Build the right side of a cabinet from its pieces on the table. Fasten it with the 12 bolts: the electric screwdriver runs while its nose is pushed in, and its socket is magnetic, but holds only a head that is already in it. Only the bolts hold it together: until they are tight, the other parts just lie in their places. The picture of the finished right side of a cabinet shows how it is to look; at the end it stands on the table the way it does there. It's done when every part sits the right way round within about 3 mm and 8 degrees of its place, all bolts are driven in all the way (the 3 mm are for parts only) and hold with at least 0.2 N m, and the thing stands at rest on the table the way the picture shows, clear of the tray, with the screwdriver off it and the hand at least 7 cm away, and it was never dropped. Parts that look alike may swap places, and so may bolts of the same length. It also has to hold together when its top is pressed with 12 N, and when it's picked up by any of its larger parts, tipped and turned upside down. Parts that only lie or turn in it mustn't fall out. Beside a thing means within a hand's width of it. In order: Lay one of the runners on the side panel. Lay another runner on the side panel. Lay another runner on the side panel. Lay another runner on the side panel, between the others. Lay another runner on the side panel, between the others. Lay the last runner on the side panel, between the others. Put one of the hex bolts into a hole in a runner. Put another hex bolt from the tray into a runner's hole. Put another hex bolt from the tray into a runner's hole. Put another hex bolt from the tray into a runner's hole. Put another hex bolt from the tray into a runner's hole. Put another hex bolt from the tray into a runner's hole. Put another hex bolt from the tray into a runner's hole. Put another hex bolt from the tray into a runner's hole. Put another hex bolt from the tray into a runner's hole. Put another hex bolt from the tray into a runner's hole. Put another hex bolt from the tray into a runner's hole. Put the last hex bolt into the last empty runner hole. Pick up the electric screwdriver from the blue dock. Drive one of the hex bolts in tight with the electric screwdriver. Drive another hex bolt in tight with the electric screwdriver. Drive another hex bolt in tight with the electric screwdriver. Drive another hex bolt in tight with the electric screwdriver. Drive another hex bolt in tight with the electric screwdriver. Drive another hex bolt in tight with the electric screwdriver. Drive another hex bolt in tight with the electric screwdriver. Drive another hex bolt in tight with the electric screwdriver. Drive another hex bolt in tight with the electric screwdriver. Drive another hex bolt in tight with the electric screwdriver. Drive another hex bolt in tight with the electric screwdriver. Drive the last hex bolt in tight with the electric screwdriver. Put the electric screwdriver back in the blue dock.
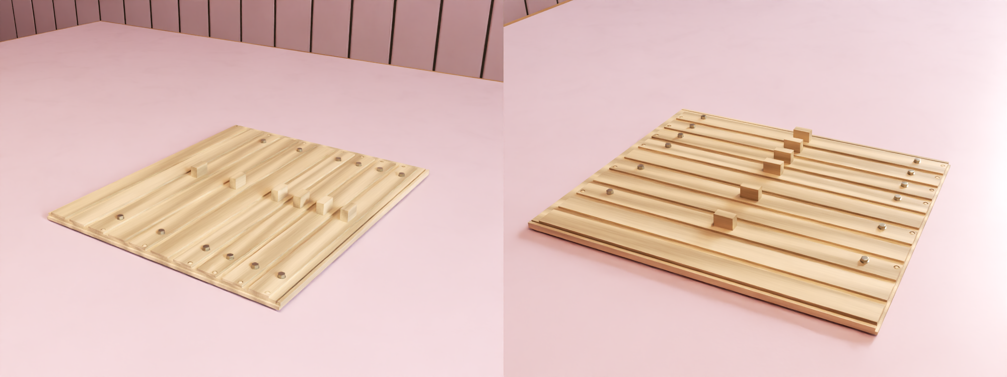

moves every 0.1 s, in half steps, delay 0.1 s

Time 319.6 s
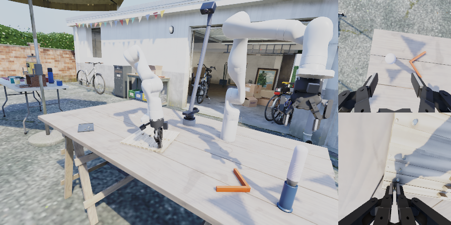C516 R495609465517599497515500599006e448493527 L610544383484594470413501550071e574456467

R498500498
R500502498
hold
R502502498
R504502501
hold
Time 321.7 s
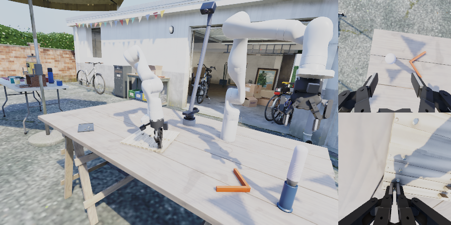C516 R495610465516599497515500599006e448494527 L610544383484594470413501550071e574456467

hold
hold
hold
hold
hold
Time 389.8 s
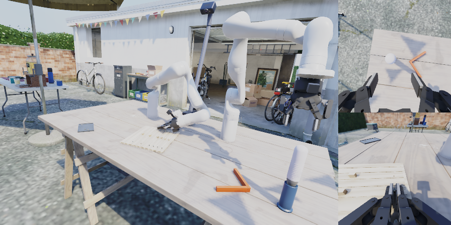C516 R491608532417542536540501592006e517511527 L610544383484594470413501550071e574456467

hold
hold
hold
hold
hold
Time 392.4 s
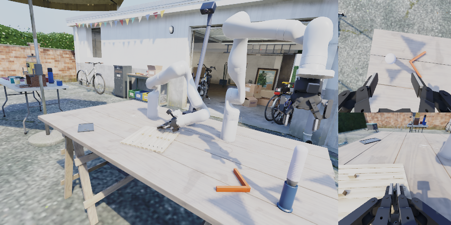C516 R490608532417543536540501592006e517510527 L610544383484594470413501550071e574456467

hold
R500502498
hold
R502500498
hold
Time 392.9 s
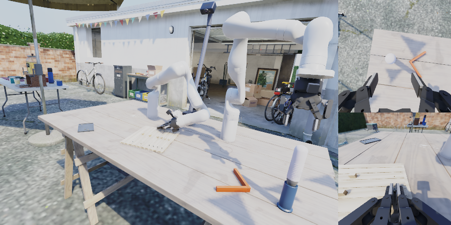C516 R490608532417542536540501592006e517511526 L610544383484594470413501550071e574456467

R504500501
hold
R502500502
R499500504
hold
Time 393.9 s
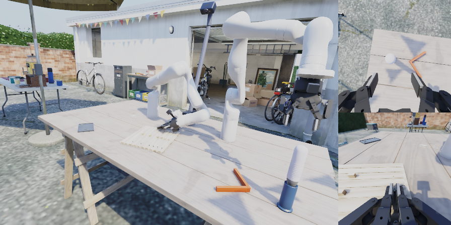C516 R490608532417543536540501592006e517511527 L610544383484594470413501550071e574456467

hold
hold
hold
hold
hold
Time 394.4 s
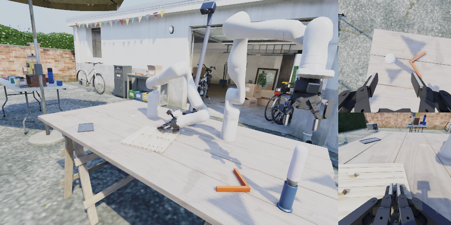C516 R490608532417542536540501592006e517511526 L610544383484594470413501550071e574456467

hold
R500500498
R500502500
hold
hold
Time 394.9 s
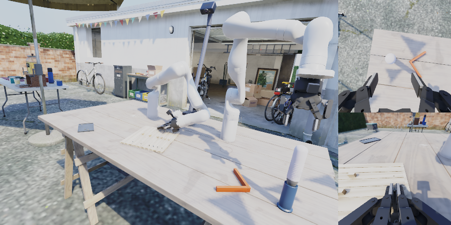C516 R490609532417543536540501592006e517511526 L610544383484594470413501550071e574456467

R498502500
hold
hold
hold
hold
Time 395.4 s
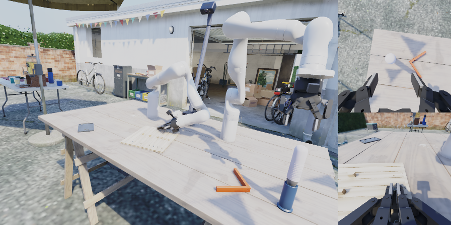C516 R490609532417543536540501592006e517511526 L610544383484594470413501550071e574456467

hold
hold
hold
hold
hold
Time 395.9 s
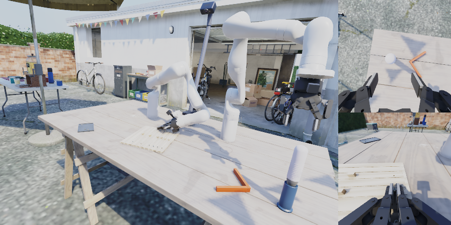C516 R490609532417543536540501592006e517511526 L610544383484594470413501550071e574456467

hold
hold
hold
hold
hold
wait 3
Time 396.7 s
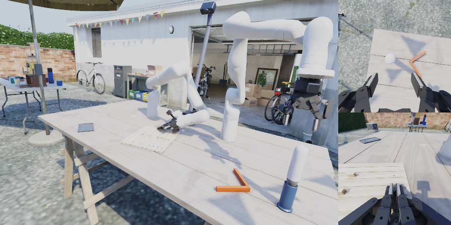C516 R490609532417543536540501592006e517511526 L610544383484594470413501550071e574456467

hold
hold
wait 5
R498502500
hold
R498502502500500500515
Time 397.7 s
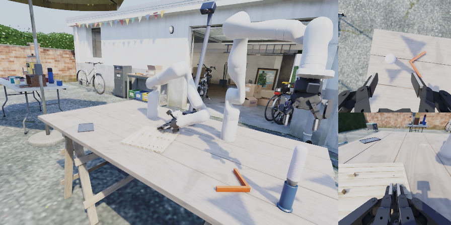C516 R490609532417543536540501592006e517511526 L610544383484594470413501550071e574456467

R498502502500500500504
hold
hold
hold
hold
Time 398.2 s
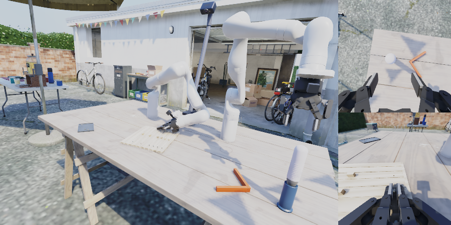C516 R490609532417543536540501592011e517512526 L610544383484594470413501550071e574456467

R500498500
R500494500e505492505
R500486500
R500476498
R493472495498496498500
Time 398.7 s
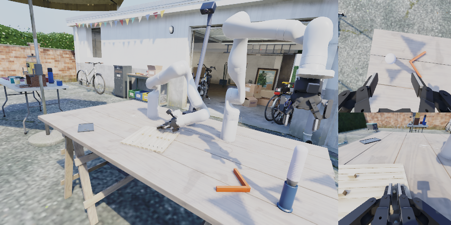C516 R490607532417543536540501592010e517510527 L610544383484594470413501550071e574456467

R480472488497488495500
R467476481495480493500
R452484473494472489500
R442490464495466485500
R434494463495462483500
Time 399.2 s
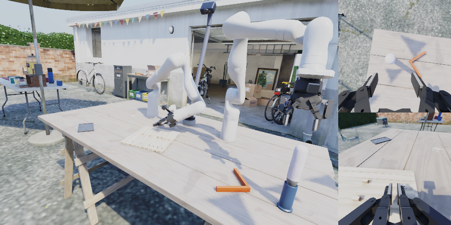C516 R482602527415549520524502597010e513498530 L610544383484594470413501550071e574456467

R432496463495460483500
R433498465496460481500
R435496467496460481500
R434496473497460481500
R435496477497462481500
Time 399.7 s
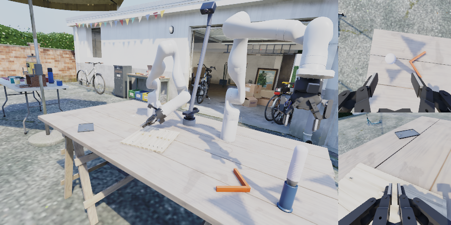C516 R464601517423563489489503599010e498481536 L610544383484594470413500550071e574456467

R438496482499466482500
R444496483501466484500
R446498486501468486500
R449498488501470486500
R451498489503472486500
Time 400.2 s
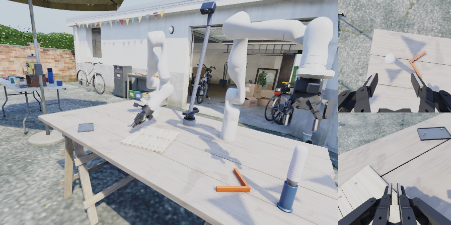C516 R448601512439573469461506592010e479468544 L610544383484594470413500550071e574456467

R451498489503472486500
R451496489503472486500
R451496491503472486500
R449498490505472487500
R449498492507470487500
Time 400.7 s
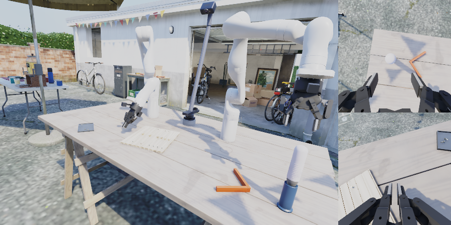C516 R436600508457580459439508579010e460460554 L610544383484594470413501550071e574456467

R449496492505470487500
R448496496507470487500
R445498500507470487500
R443496499507472487500
R446496504509472487500
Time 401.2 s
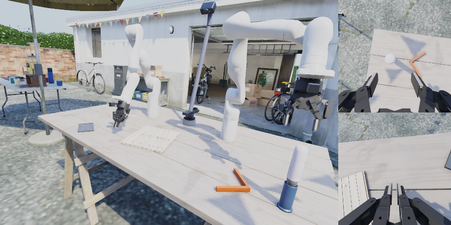C516 R422600507477587456421511561010e441456568 L610544383484594470413500550071e574456467

R446494504508472489500
R446496506508472489500
R446498506510472490500
R446498504510472490500
R444498504510474490500
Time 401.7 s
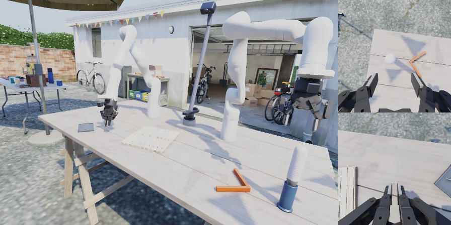C516 R409599508496592461409513540010e428457577 L610544383484594470413501550071e574456467

R446500506512472492500e464524495
R446498508512470492500
R443498510514470492500
R440500515514470492500
R442500515514468492500
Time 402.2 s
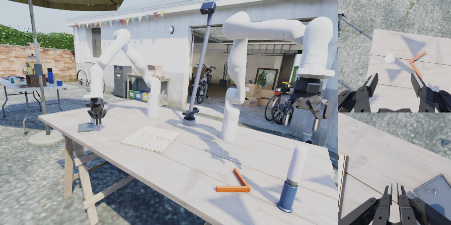C516 R394599510512596473403517516010e418464576 L610544383484594470413501550071e574456467

R435500520515468495500
R433498522517466495500
R432500526517466497500
R434502526517468497500
R441504521516470499500
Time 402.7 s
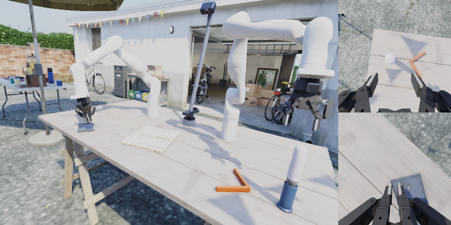C516 R377598516521597492403520489010e407475571 L610544383484594470413501550071e574456467

R452510517515474499500
R468514510510482500500
R483516505506490501500
R494512499
hold
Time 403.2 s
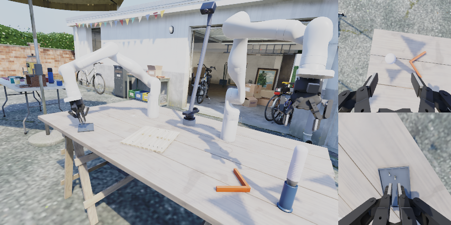C516 R367601520521598505406522475010e401486566 L610544383484594470413501550071e574456467

hold
R500500498
hold
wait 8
R503506496
R505514495
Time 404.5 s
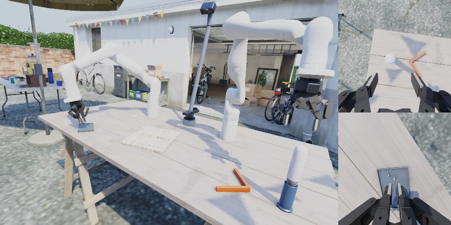C516 R367601520521598505406521475010e400487565 L610544383484594470413501550071e574456467

R510526492
R512534490
R512534490
R509532494
R505522497
